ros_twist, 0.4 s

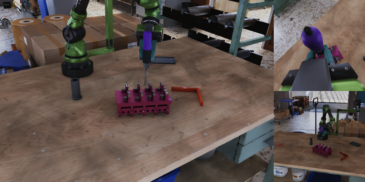R 512 88 251, 55 -46 -69, -64 -76 0, 31. Camera 1270 -463 631, -72 49 -49, 55 84 2

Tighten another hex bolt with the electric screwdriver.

twist: {linear: {x: 0.024, y: 0.057, z: -0.003}, angular: {x: 0.00, y: 0.00, z: 0.00}}
gripper: {position: 0.000}
